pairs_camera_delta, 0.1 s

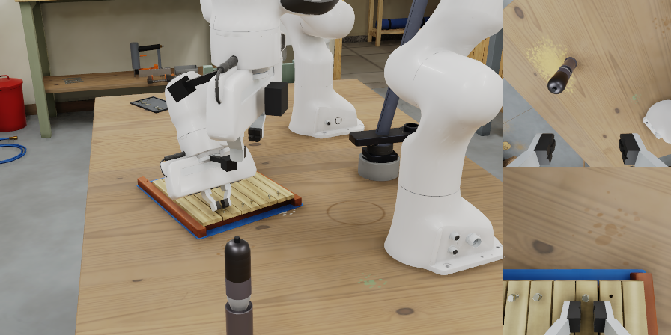R -66 75 1284, 32 94 -9, -84 23 -49, 11. L -6 -36 825, 2 92 40, 31 -38 87, 60. Camera 625, -2 -92 -40

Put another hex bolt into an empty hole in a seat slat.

R: position x=+0 y=-3 z=-1 | L: position x=+0 y=+0 z=+0
